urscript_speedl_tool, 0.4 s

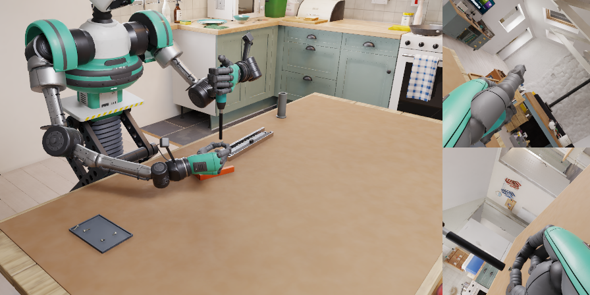R 13 516 1184, 50 -17 85, 86 -5 -51, 0, tips 18 40 107, 19 52 108, 7 45 63, -10 43 56, -22 42 51. L -53 286 1163, -95 -5 -31, -31 2 95, 0, tips 65 -96 79, 22 -46 81, 5 -44 82, -12 -37 78, -29 -51 78. Base. Camera 658, 0 41 91, 100 -1 0

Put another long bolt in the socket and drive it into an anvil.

speedl(in_tool([0.001, 0.000, -0.001, -0.04, 0.00, -0.01]), a=5) # right
rq_move(255) # right
set_thumb([0.000, 0.000, 0.002]) # right
set_index([0.000, 0.000, 0.000]) # right
set_middle([0.000, 0.000, 0.000]) # right
set_ring([0.000, 0.000, 0.000]) # right
set_little([0.000, 0.000, 0.000]) # right
speedl(in_tool([-0.003, -0.005, 0.000, 0.09, -0.01, 0.01]), a=5) # left
rq_move(255) # left
set_thumb([0.000, 0.000, 0.000]) # left
set_index([0.000, 0.000, 0.000]) # left
set_middle([0.000, 0.000, 0.000]) # left
set_ring([0.000, 0.000, 0.000]) # left
set_little([0.000, 0.000, 0.000]) # left
set_base([0.000, 0.000, 0.000])
